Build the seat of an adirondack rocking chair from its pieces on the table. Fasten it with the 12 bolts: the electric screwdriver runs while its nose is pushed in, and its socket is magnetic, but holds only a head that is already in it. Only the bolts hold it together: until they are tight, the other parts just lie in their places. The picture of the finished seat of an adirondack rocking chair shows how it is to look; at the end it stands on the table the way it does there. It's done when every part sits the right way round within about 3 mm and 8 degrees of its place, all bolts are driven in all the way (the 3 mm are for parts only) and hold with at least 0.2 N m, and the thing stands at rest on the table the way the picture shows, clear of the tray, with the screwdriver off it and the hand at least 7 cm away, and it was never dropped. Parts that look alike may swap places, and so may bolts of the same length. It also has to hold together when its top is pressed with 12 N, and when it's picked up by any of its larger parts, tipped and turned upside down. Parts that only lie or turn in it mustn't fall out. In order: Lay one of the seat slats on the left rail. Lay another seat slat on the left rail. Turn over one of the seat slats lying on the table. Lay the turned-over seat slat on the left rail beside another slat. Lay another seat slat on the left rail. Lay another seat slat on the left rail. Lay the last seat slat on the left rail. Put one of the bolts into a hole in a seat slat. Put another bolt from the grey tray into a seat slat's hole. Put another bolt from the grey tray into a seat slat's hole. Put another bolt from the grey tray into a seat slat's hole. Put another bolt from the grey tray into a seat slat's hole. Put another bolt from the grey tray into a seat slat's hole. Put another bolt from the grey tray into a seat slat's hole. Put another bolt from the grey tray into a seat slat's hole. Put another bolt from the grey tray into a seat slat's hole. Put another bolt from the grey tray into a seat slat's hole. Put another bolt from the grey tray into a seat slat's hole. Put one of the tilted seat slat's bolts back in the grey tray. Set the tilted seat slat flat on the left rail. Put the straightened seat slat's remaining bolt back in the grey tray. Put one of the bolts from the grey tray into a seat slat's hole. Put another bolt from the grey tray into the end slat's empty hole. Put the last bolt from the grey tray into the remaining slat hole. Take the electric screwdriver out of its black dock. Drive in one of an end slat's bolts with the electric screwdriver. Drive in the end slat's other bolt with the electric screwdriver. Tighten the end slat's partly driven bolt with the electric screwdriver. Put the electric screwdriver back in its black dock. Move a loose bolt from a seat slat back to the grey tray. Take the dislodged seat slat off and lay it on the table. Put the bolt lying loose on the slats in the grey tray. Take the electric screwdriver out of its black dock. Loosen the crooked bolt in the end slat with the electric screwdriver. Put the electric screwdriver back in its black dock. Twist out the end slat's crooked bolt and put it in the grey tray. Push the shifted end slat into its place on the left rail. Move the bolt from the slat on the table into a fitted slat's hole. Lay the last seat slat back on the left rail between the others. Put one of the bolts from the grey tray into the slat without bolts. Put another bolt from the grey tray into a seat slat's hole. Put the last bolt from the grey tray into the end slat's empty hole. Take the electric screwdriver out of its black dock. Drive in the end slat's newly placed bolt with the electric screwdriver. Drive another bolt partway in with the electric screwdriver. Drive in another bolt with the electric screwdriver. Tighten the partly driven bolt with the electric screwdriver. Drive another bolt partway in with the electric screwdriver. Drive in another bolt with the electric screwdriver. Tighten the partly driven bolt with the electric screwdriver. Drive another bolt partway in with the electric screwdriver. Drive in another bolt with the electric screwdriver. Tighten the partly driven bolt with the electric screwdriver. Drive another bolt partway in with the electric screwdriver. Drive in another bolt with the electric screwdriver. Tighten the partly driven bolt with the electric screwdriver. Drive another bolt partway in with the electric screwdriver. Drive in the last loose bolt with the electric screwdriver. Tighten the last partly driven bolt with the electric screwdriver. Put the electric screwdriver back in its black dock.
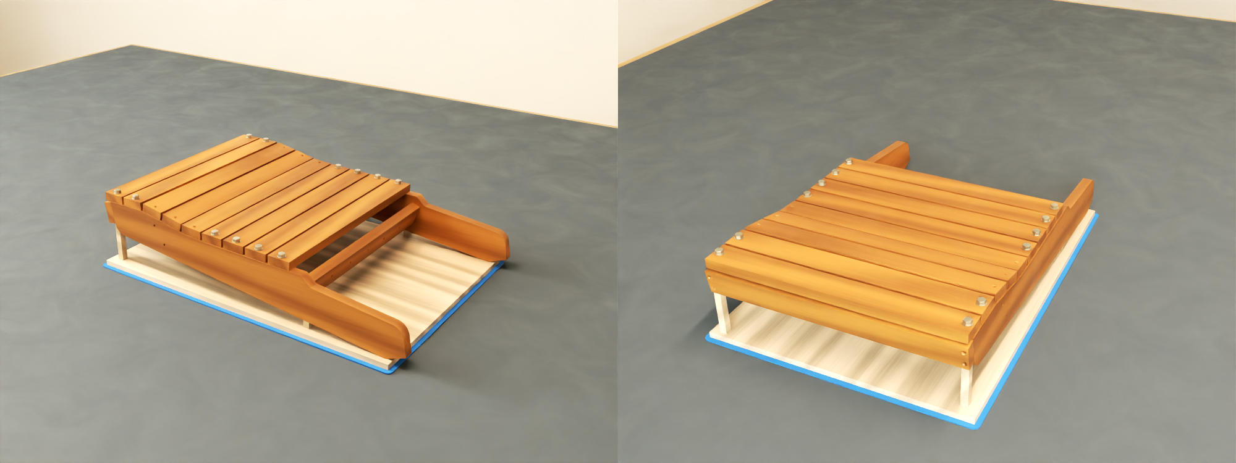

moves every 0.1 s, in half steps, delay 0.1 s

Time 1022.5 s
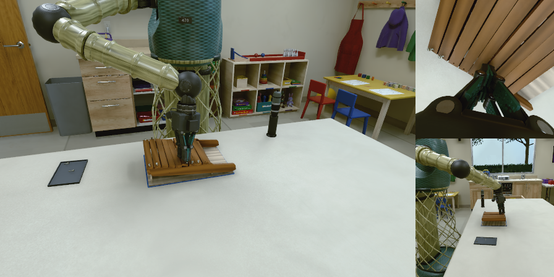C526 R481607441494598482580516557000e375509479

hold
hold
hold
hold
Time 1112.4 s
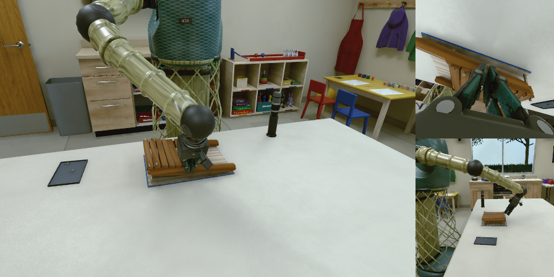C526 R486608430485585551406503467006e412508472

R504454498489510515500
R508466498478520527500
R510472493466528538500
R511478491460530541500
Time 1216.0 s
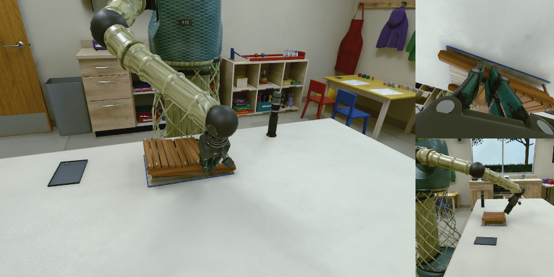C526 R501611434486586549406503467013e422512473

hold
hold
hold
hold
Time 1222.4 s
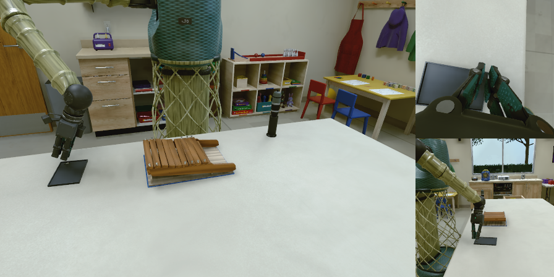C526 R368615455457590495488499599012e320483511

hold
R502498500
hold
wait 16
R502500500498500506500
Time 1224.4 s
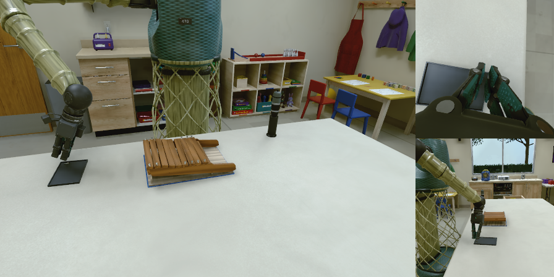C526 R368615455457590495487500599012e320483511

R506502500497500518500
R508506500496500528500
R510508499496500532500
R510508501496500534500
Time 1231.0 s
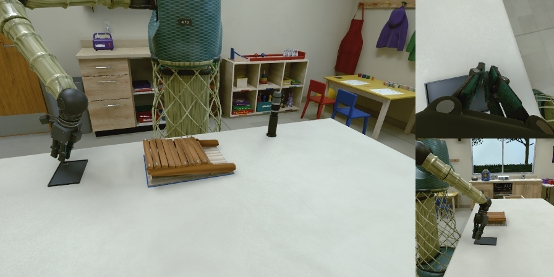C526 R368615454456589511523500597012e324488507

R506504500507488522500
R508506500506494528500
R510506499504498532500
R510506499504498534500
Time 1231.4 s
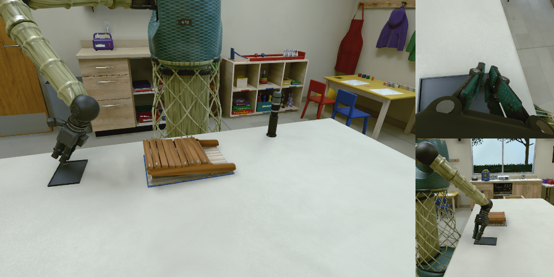C526 R369617454440580510513497599012e332489500

R510506499502500532500
R510506499502500528500e556526466
R506506500503500518500
R504508500
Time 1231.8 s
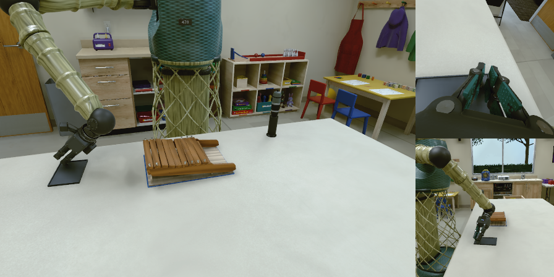C526 R371618454424564511513498599012e345493491

R502508502
R500504500
R500502500
R500502500500500500489
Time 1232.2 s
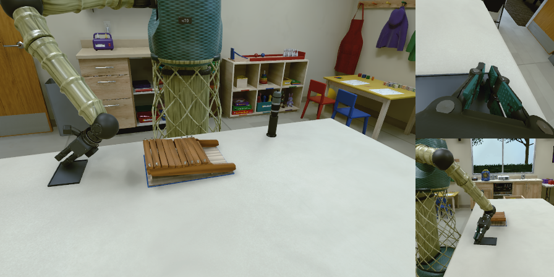C526 R371620454422562512513497599012e348495490

hold
hold
hold
hold
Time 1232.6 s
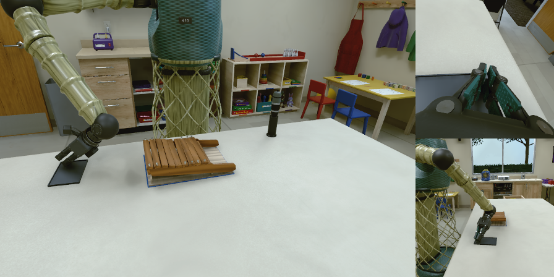C526 R371620454422561512513497599006e348495489

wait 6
R500492502
R500474502
R512452505496500498500
R531436514488502495500
R556438523477506487500
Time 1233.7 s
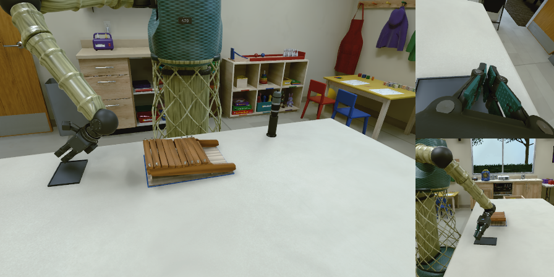C526 R372615454422562511513498599006e346491490

R578458531467512480500e469480520
R592476536458516475500
R595486538458518471500
R599492540460520466500
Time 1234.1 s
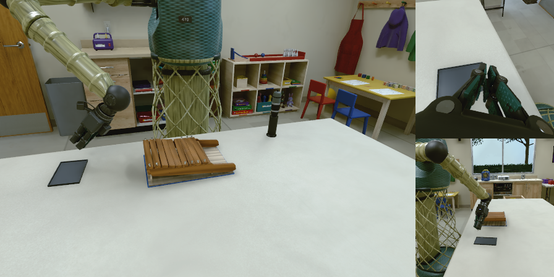C526 R387604460432573500521520596006e340486494

R601490540460520464500e479518517
R599490542462522462500
R599490542464522462500
R599490540467522460500e491532509
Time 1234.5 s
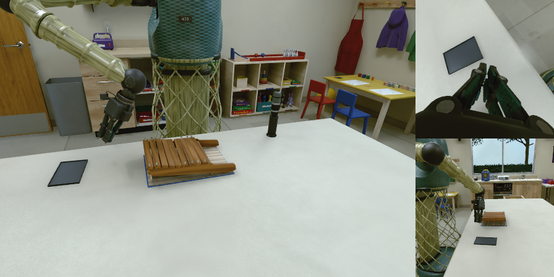C526 R406602467448585487539537584006e336489497

R601488540469524458500
R597488542471526458500
R599486542473524456500e500542508
R601490542477524453500
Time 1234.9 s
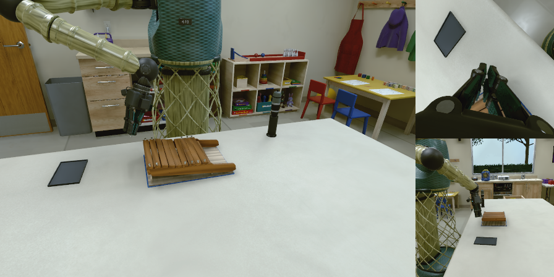C526 R430599477474592471567539563006e336495498

R601490540479524453500
R599494540481524453500e511566509
R601496540483524451500
R590512536487520457500
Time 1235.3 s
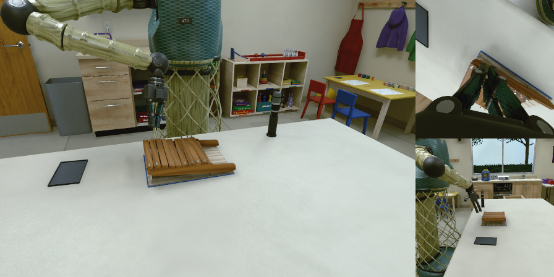C526 R451597486498591459587522543006e338507499

R572538530492512470500
R547550519495506484500
R521550509
R504534502
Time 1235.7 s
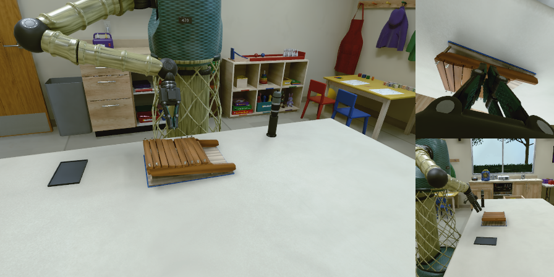C526 R466603492513587452595504532006e344521499

R500516502
hold
hold
hold
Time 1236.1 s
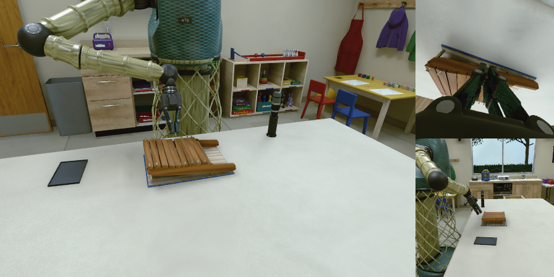C526 R467607492514587452595503532006e345523500

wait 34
R502500496
R503502490
R505502488
R505502486
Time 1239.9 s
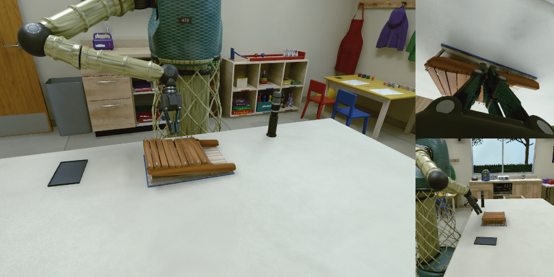C526 R467607491514587452595503533006e345523499

R503500488
R503500490e496502502
R502502494
R502502498
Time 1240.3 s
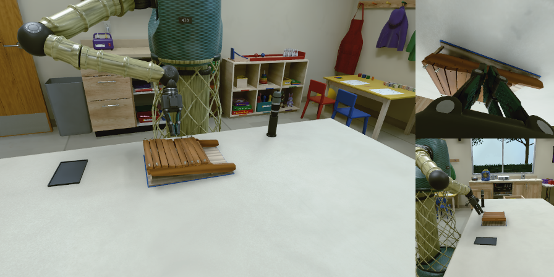C526 R468607488513587452595503532006e346523499

R502502500
hold
hold
hold
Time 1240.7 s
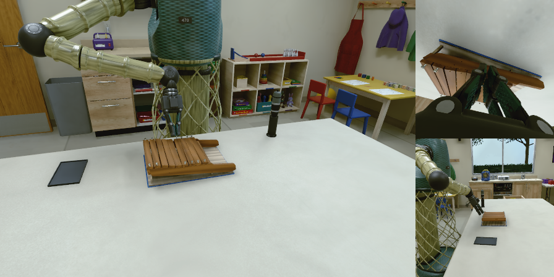C526 R468608488513587452595503532006e346524499

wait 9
R500500500
hold
R498502500
hold
R500502502
R502502502
R502504500
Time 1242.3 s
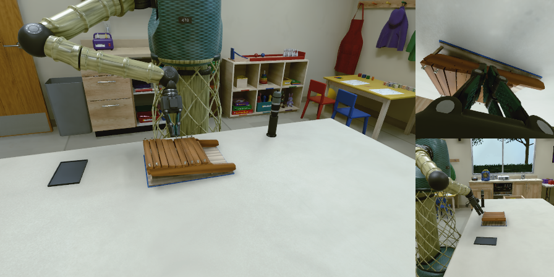C526 R468608488514587452595503532006e346524499

R500504500
R500502500
hold
hold
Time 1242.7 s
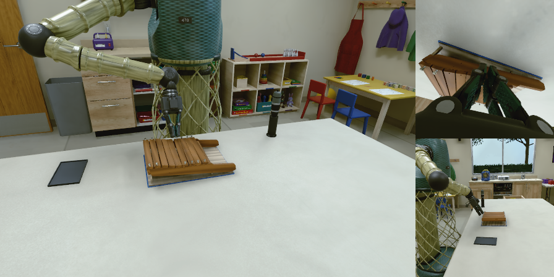C526 R468609488514587452595503533006e346524500

hold
hold
R500500500
hold
R498502500
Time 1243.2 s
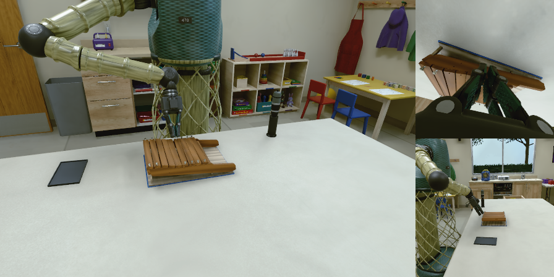C526 R468609488514587452595503533006e346524499

hold
R498500498
R498500498
hold
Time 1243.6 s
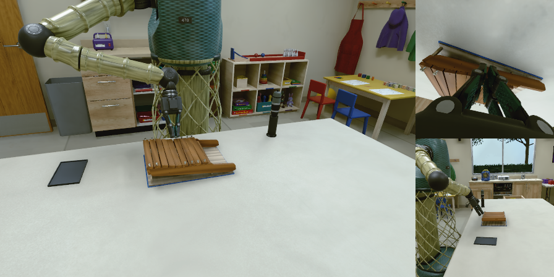C526 R467609488514587452594503533006e346524500

R498500500
R498500500
hold
hold
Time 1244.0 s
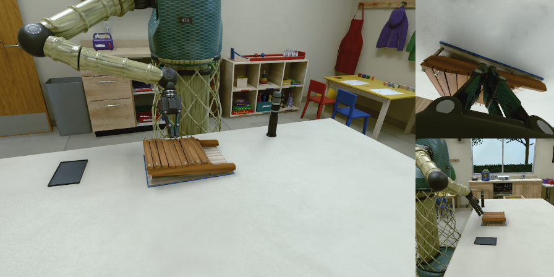C526 R467609488514587452595503533006e345524500

hold
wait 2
R500500500
R500502500
hold
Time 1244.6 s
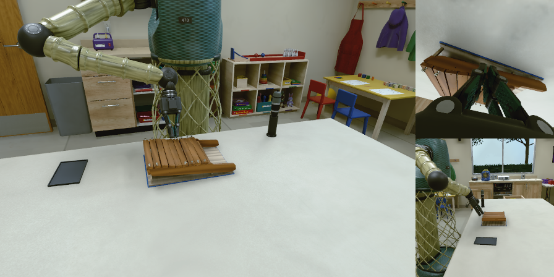C526 R467610488514587452595503533006e345524500

R500502500
R500504500
hold
hold
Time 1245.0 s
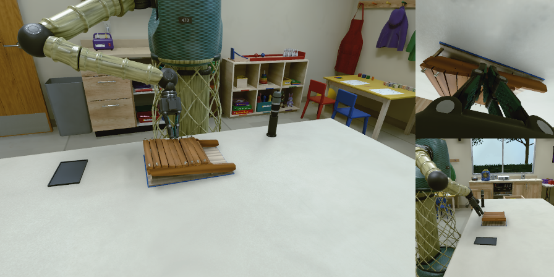C526 R467610488513587452595503532006e345524500

hold
hold
hold
hold
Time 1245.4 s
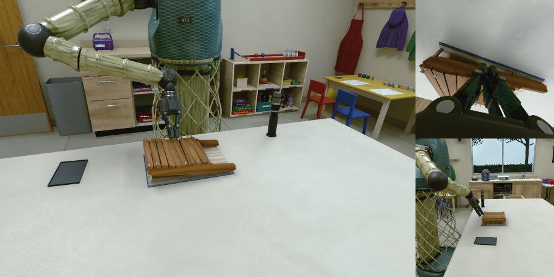C526 R467610488514587452595503533006e345524500

hold
hold
hold
hold
hold
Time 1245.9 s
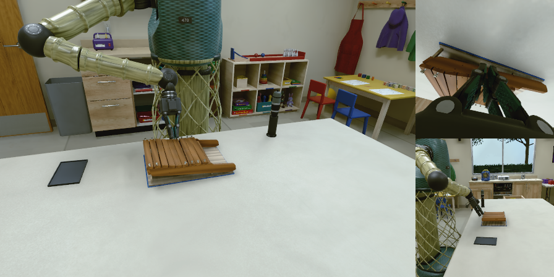C526 R467610488514587452595503533006e345524500

hold
hold
hold
hold
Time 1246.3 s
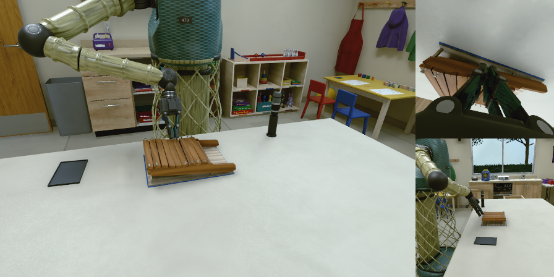C526 R467610488514587452595503533006e345524500

hold
hold
hold
hold
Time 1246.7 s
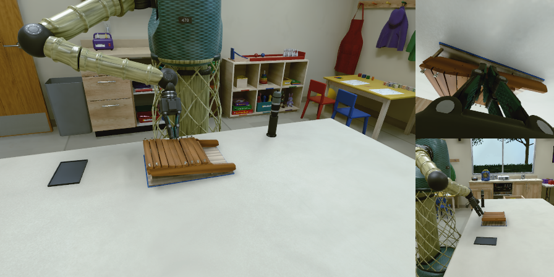C526 R467610488514587452595503533006e345524500

R502502500
hold
hold
hold
hold
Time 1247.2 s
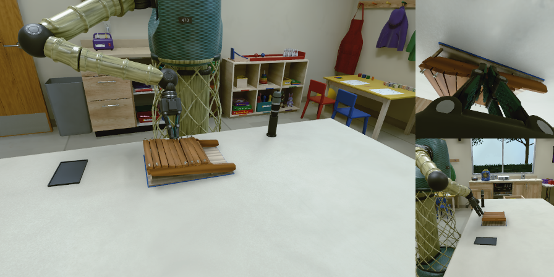C526 R467611488514587452595503532006e345524500

hold
hold
hold
hold
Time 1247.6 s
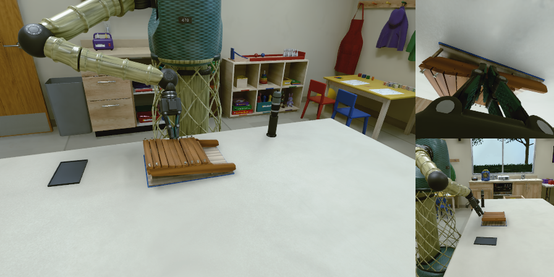C526 R467611488513587452595503532006e345524500

hold
hold
hold
hold
hold
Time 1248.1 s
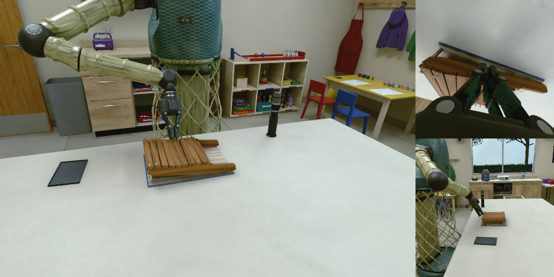C526 R467611488513587452595503532006e345524500

R500500500500500500514
R500500500500500500507
hold
hold
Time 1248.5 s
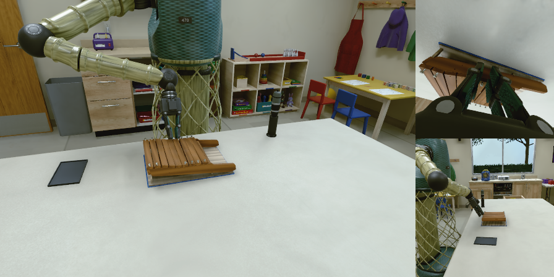C526 R467610488514587452595503532020e345524500

hold
hold
hold
hold
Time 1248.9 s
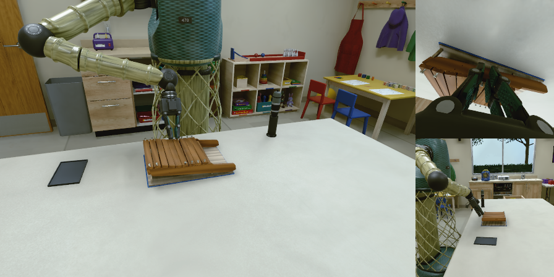C526 R467611488514587452595503532013e345524500

hold
hold
hold
hold
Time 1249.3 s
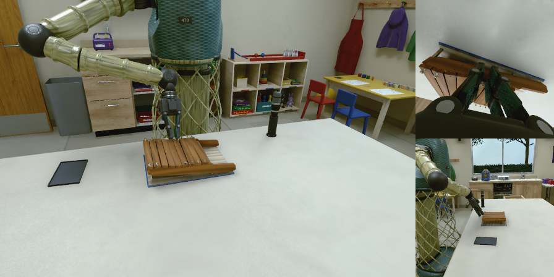C526 R467611488514587452595503532013e345524500

hold
hold
hold
hold
